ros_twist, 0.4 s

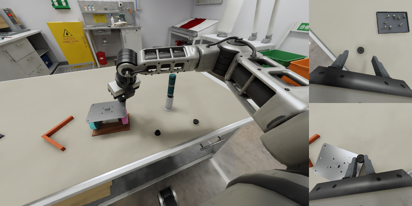R 513 -25 121, 43 18 -88, 39 -92 0, 22. L 340 585 69, 38 27 -88, 59 -81 0, 70. Base. Head -21 42. Camera 118 -30 418, 70 -26 -67, -35 -94 0

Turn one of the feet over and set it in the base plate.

right_twist: {linear: {x: -0.002, y: 0.002, z: -0.009}, angular: {x: 0.00, y: 0.00, z: 0.00}}
right_gripper: {position: 0.000}
left_twist: {linear: {x: 0.000, y: 0.000, z: 0.000}, angular: {x: 0.00, y: 0.00, z: 0.00}}
left_gripper: {position: 0.070}
cmd_vel: {linear: {x: 0.000, y: 0.000}, angular: {z: 0.000}}
head: {pan: 0.00, tilt: 0.00}
